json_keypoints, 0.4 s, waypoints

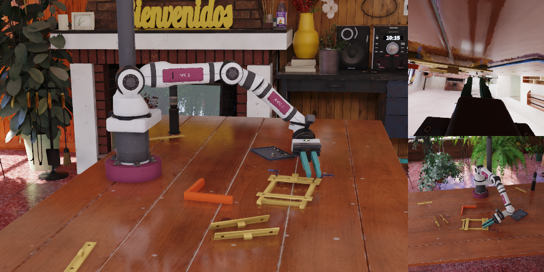R 538 -24 38, 21 -90 -39, 97 23 -1, 16. Camera 556 -1611 514, -20 95 -23, 98 20 -1
{"arm": {"points": [513.4, 84.3, 84.7, 520.9, -27.8, 38.7, 556.0, -19.4, 38.1]}}

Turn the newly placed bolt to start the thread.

{"arm": {"points": [513.8, 45.9, 131.5, 524.5, -37.9, 43.9, 559.4, -18.8, 39.2]}}
